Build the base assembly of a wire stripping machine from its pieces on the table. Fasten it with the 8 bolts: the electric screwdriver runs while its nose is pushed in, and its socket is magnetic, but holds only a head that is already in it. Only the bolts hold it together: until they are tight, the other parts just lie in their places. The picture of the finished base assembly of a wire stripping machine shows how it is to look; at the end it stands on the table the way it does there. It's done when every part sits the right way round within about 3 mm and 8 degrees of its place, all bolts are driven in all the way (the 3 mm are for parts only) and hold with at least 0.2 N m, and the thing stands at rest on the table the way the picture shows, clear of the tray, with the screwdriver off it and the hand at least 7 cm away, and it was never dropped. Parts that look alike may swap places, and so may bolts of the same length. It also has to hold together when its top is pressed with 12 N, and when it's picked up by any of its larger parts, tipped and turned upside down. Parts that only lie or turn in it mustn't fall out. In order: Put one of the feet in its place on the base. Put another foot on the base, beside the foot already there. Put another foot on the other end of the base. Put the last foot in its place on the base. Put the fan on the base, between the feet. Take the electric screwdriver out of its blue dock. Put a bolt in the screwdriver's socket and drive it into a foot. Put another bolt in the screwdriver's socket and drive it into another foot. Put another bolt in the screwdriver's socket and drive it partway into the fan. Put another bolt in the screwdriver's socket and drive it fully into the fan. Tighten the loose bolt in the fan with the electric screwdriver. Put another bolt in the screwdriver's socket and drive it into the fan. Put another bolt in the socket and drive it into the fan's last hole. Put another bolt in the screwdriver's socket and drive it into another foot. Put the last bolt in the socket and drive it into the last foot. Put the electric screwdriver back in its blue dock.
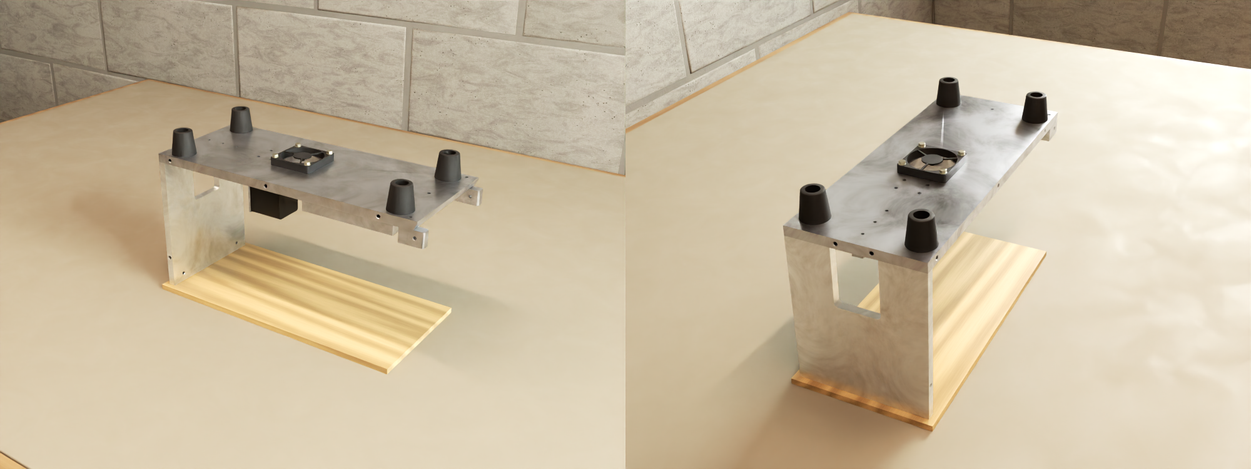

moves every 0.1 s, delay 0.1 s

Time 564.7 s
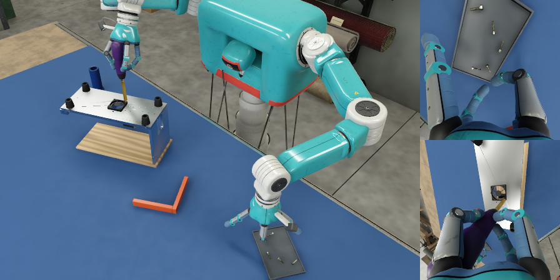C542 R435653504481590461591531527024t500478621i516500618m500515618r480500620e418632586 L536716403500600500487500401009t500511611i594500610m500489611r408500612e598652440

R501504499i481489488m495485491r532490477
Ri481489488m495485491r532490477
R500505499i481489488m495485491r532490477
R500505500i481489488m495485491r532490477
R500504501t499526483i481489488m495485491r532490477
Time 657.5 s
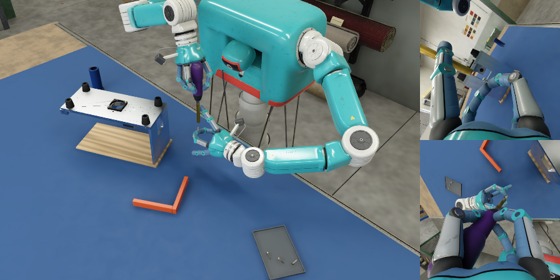C542 R492656482521591464530529591024t500478621i516500618m500515618r480500620e441635555 L492695480424500565564522574000t500505611i581500620m500494611r419500620e603680447

Ri478489486m497487493r530490479
Ri478489486m497487493r530490479
Ri478489486m497487493r530490479
Ri478489486m497487493r530490479 Lm500512490
Ri478489486m497487493r530490479
Ri478489486m497487493r530490479
Ri478489486m497487493r530490480
Ri478489486m497487493r530490480
Ri478489486m497487493r530490479
Ri478489486m497487493r530490479 Lm500512489
Ri478489486m498487493r530490479
Ri478489486m498487493r530490479
Ri478489486m498487493r530490479
Ri478489486m498487493r530490479 Lt500496497
Ri478489486m498487493r530490479
Ri478489486m498487493r530490479
Ri478489486m498487493r530490479
Ri478489486m498487493r530490479
Ri478489486m498487493r530490479
Ri478489486m498487493r530490479
Ri478489486m498487493r530490479
Ri478489486m498487493r530490479
Ri478489486m498487493r530490479
Ri478489486m498487493r530490479
Ri478489486m498487493r530490479
Ri478489486m498487493r530490479
Ri478489486m498487493r530490479
Ri478489486m498487493r530490479
Ri478489486m498487493r530490479
Ri478489486m498487493r530490479
Ri478489486m498487493r530490479
Ri478489486m498487493r530490479
Ri478489486m498487493r530490479
Ri478489486m498487493r530490479
R500500501i478489486m498487493r530490479
R499503501i478489486m498487493r530490479
R499506500i478489486m498487493r530490479
R499507501i478489486m498487493r530490479
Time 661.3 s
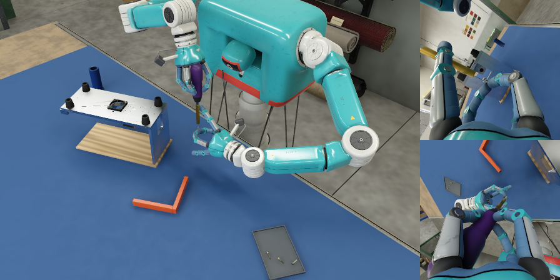C542 R491659481521591464530529591024t500478621i516500618m500515618r480500620e441636555 L492695480424500565564522574000t500505611i581500620m500494611r419500620e603680447

R500504501i478489486m498487493r530490479
R501501501i478489486m498487493r530490479
R501500501i478489486m498487493r530490479
R501500501i478489486m498487493r530490479
Ri478489486m498487493r530490479
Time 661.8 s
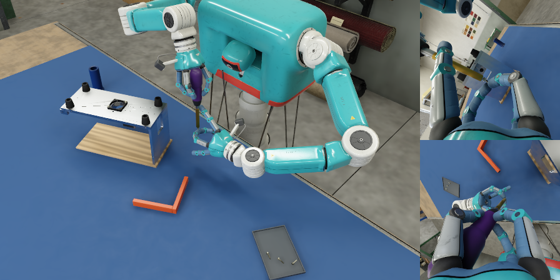C542 R491661481521591464530529591024t500478621i516500618m500515618r480500620e440638555 L492695480424500565564522574000t500505611i581500620m500494611r419500620e603680447

R501498502i478489486m498487493r530490479
Ri478489486m498487493r530490479
Ri478489486m498487493r530490479
R501498501i478489486m498487493r530490479
Ri478489486m498487493r530490479
Ri478489486m498487493r530490479
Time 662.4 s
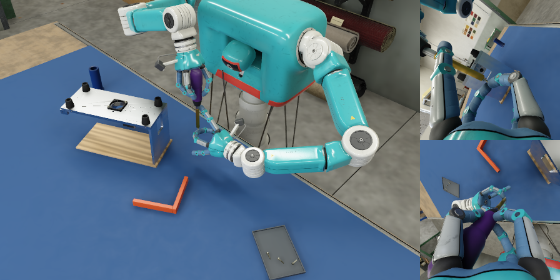C542 R491661482521591464530529591024t500478621i516500618m500515618r480500620e440638555 L492695480424500565564522574000t500505612i581500620m500495610r419500620e603680447

Ri478489486m498487493r530490479 Lt500493495m500508495
R501498501i478489486m498487493r530490479
Ri478489486m498487493r530490479 Lm500508494
Ri478489486m498487493r530490479 Lm500509494
R500498500i478489486m498487493r530490479
